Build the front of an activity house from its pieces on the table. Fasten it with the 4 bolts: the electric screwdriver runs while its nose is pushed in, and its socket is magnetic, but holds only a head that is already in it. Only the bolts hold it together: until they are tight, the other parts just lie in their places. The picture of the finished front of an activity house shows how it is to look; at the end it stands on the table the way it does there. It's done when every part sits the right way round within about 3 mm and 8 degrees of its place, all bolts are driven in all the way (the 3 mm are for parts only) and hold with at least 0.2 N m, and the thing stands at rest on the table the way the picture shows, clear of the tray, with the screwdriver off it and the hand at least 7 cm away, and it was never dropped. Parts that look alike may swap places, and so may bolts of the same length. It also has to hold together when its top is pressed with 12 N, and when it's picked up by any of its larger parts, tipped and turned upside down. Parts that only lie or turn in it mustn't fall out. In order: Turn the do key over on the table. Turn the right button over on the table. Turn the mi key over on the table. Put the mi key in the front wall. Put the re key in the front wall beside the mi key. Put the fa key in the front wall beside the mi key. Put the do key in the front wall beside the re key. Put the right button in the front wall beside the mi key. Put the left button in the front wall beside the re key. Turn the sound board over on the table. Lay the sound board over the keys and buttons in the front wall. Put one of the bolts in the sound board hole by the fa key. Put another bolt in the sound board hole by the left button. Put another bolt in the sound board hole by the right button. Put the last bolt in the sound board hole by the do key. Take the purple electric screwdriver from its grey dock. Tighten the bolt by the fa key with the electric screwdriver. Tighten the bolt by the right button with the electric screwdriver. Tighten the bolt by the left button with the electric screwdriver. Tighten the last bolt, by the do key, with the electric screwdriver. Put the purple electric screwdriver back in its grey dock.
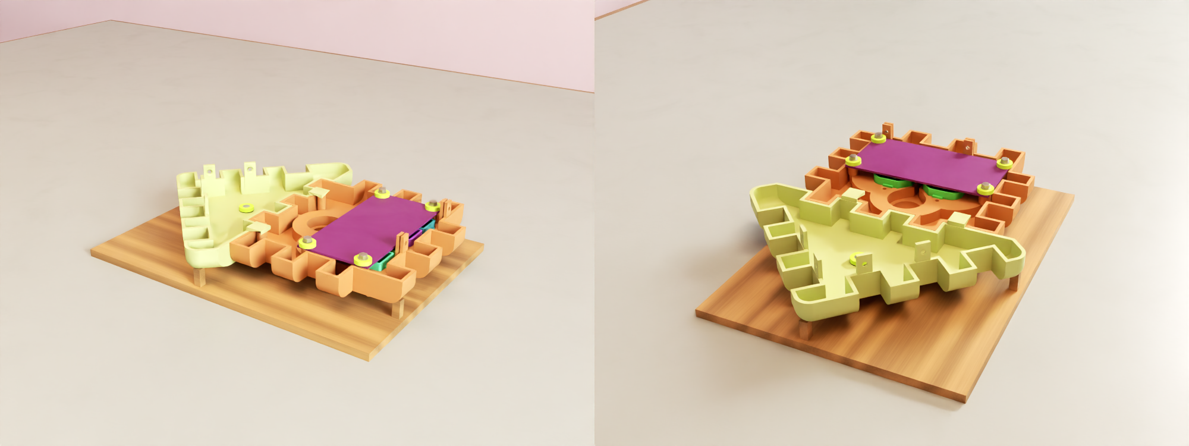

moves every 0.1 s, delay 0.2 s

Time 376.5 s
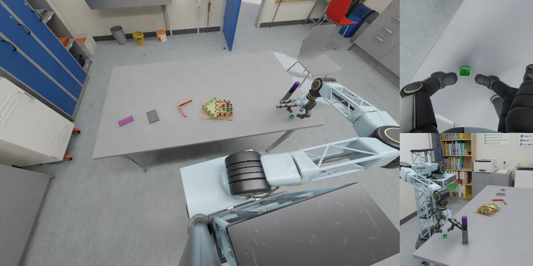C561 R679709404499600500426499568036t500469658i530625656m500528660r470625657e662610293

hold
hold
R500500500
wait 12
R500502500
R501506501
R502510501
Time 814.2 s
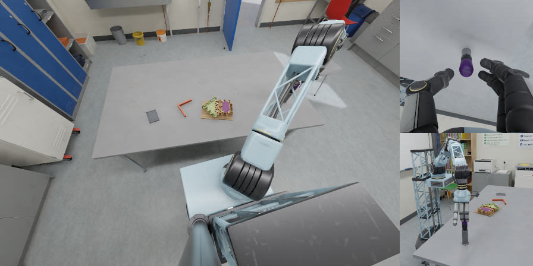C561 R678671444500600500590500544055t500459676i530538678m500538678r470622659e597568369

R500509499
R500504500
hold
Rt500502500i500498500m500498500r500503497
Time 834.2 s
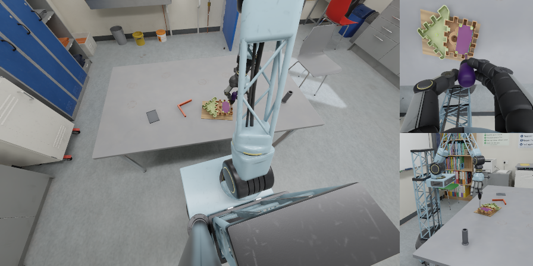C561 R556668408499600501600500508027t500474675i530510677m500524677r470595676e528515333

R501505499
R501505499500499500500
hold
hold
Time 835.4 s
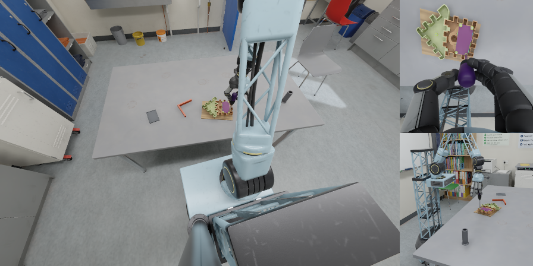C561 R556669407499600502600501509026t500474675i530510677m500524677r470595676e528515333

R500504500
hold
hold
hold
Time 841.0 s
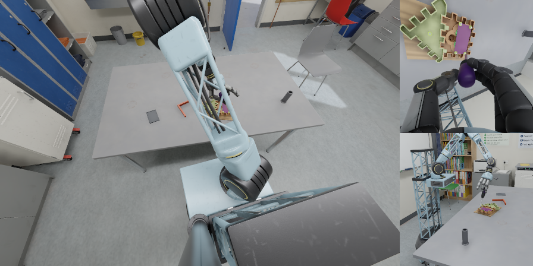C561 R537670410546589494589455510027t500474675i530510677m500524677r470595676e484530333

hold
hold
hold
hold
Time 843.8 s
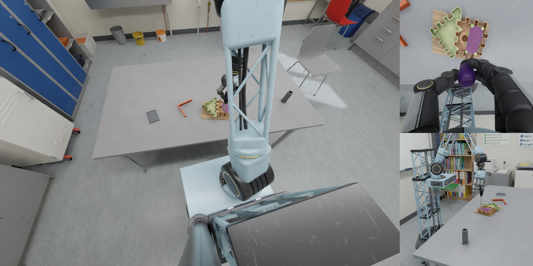C561 R544664406501600500600499509027t500474675i530510678m500524677r470595676e517514328

hold
hold
hold
hold
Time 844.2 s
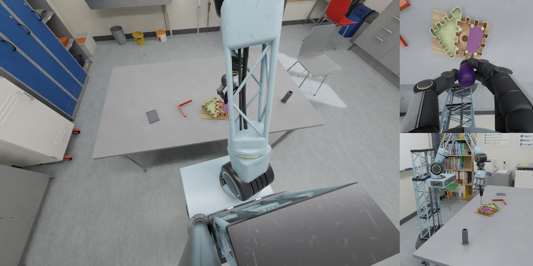C561 R544664406501600500600499509027t500474675i530510678m500524677r470595676e517514328

hold
hold
hold
hold
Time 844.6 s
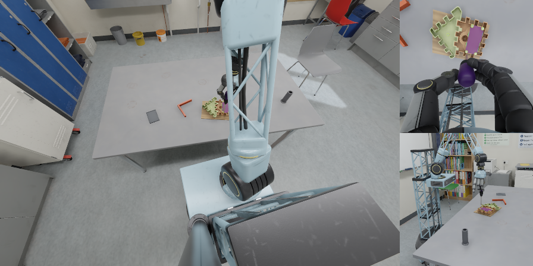C561 R544664406501600500600499509027t500474675i530510678m500524677r470595676e517514328

hold
hold
Ri500486494
hold
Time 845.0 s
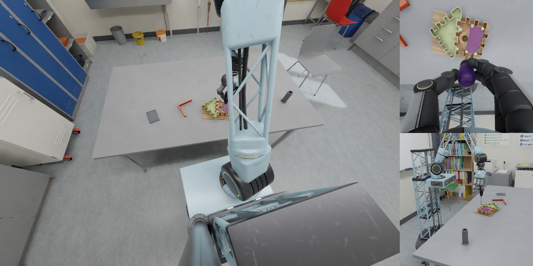C561 R544664406501600500600499509027t500474675i530510678m500524677r470595676e517514328

hold
hold
hold
hold
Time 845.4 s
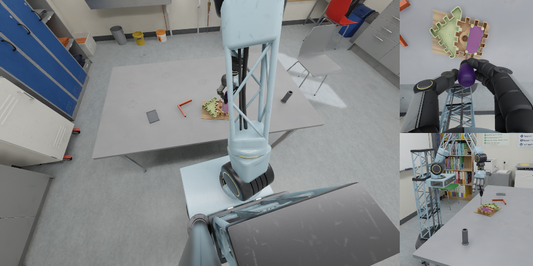C561 R544664406501600500600499509027t500474675i530510678m500524677r470595676e517514328

hold
hold
hold
hold
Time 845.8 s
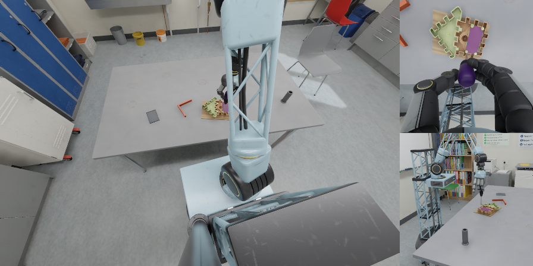C561 R544664406501600500600499509027t500474675i530510678m500524677r470595676e517514328

hold
hold
hold
hold
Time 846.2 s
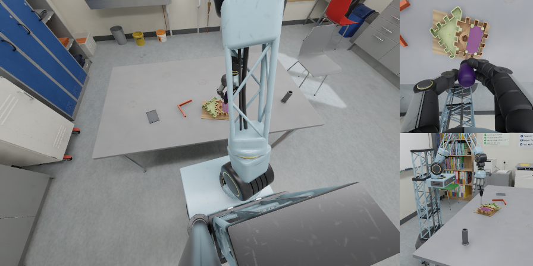C561 R544664406501600500600499509027t500474675i530510678m500524677r470595676e517514328

Rm500479492
hold
hold
hold
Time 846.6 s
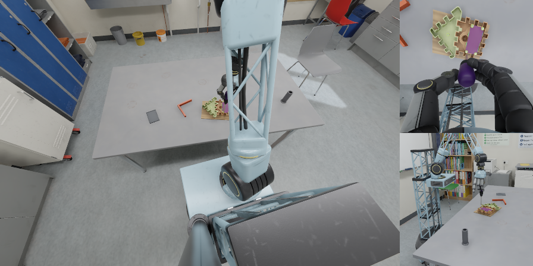C561 R544664406501600500600499509027t500474675i530510678m500524677r470595676e517514328

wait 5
R500501501
R499504503
R499505504
R499505504
R500504502
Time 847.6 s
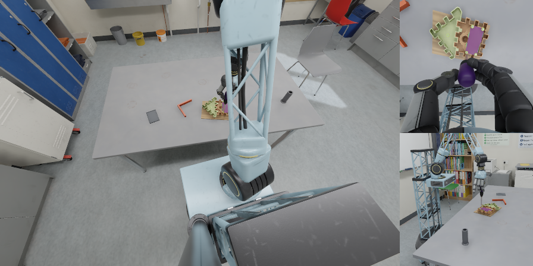C561 R544666407501600500600499509027t500474675i530510678m500524677r470595676e516515329

hold
R500499500
hold
hold
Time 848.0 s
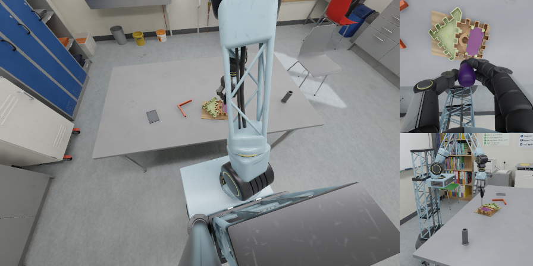C561 R544667408501600500600499509027t500474675i530510678m500524677r470595676e516516331

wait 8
Rt500524490
hold
hold
hold
R500498500
R500498501
R500499501
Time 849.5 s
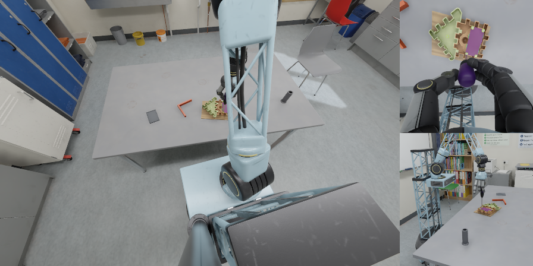C561 R544667408501600500600499509027t500474675i530510678m500524677r470595676e516516331

R500501500
hold
R500500500
R500500500
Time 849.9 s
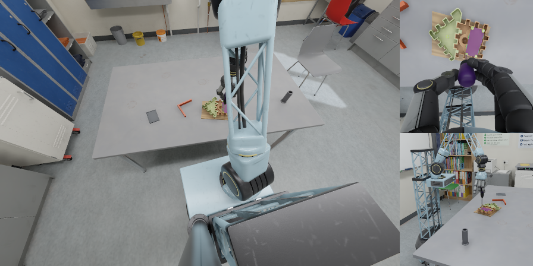C561 R544667408501600500600499509027t500474675i530510678m500524677r470595676e516516331

R500501500
R500499500
Rt500523491
Ri500486493
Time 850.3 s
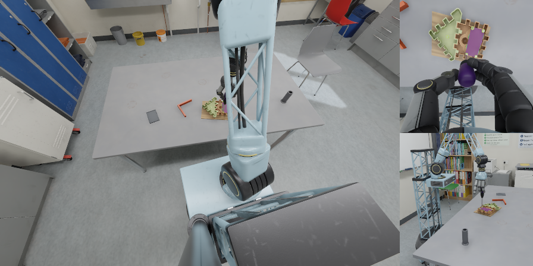C561 R544667408501600501600499509027t500474675i530510678m500524677r470595676e516516331

hold
hold
hold
hold
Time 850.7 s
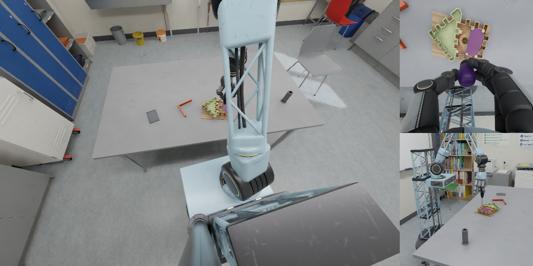C561 R544667408501600500600499509027t500474675i530510677m500524677r470595676e516516331

hold
hold
hold
hold
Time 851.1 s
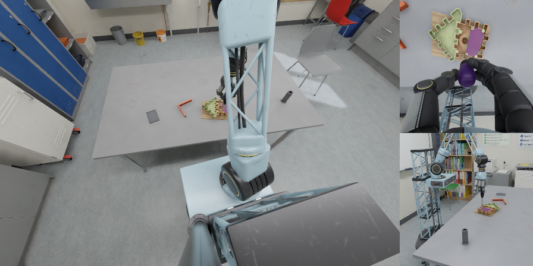C561 R544667408501600500600499509027t500474675i530510677m500524677r470595676e516516331

hold
hold
hold
hold
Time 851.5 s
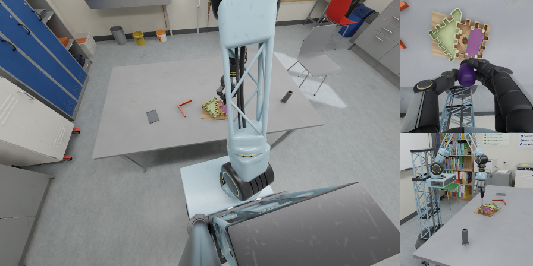C561 R544667408501600500600499509027t500474675i530510677m500524677r470595676e516516331

R501497499
R502496499
R502496499
hold
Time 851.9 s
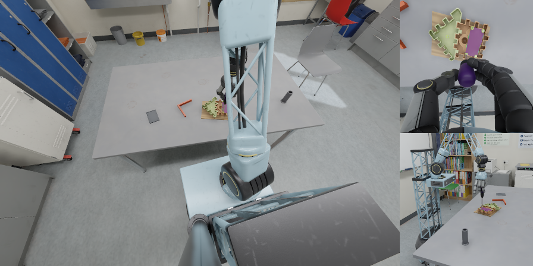C561 R544667408501600500600499509027t500474675i530510677m500524677r470595676e516516331

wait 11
R500500499
hold
R499500499
R499500499
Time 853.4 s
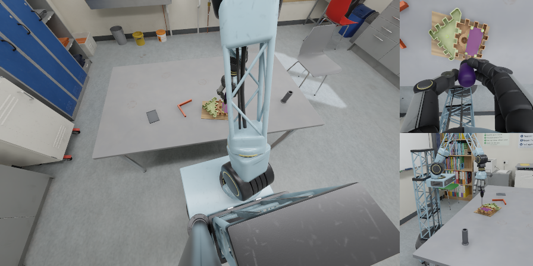C561 R544667408501600500600499509027t500474675i530510677m500524677r470595676e516515331

R500501500
hold
R500500500
R499500499
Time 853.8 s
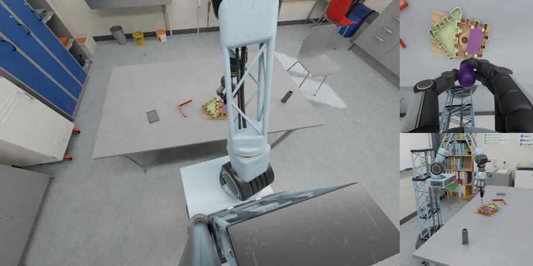C561 R544667408501600500600499509027t500474675i530510677m500524677r470595676e516516331

R499501499
R500499500
hold
hold
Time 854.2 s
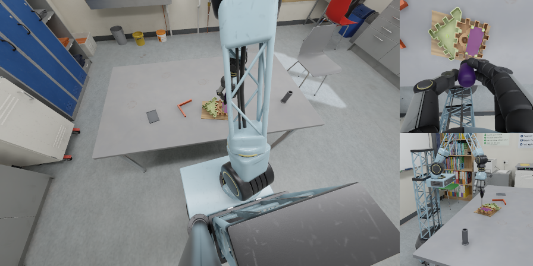C561 R544668408501600501600499509027t500474675i530510677m500524677r470595676e516516331

hold
hold
hold
hold
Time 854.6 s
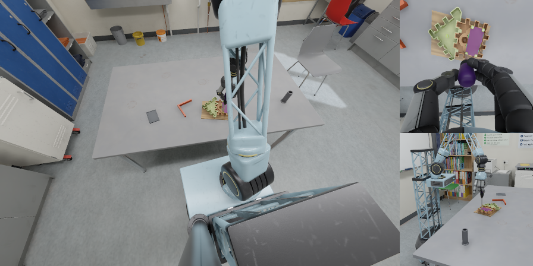C561 R544667408501600500600499509027t500474675i530510677m500524677r470595676e516516331

hold
hold
Ri500486494
hold
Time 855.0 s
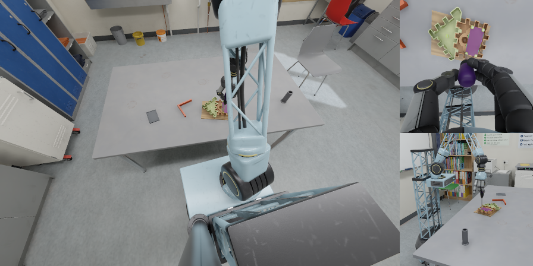C561 R544667408501600500600499509027t500474675i530510677m500524677r470595676e516516331

hold
hold
hold
hold
